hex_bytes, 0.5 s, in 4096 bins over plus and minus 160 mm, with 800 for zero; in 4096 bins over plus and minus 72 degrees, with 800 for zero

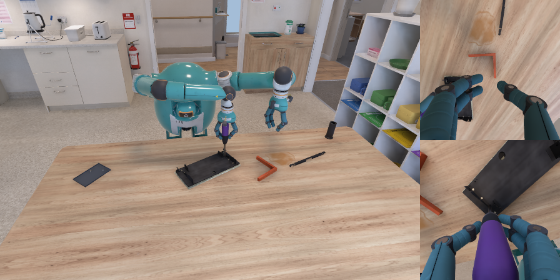R 81 682 1075, -1 100 3, -99 -1 13, 24, tips 0 -20 144, 12 22 145, -12 20 145. L 293 563 970, 0 100 0, 53 0 -85, 24, tips 0 21 145, 12 -20 147, -12 -20 147. Base. Camera 1586, 0 55 84, 100 0 0

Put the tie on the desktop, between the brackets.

800800800800800800ED4800800800800800800800800800800800800800800800CF3800800800800800800800800800800800800
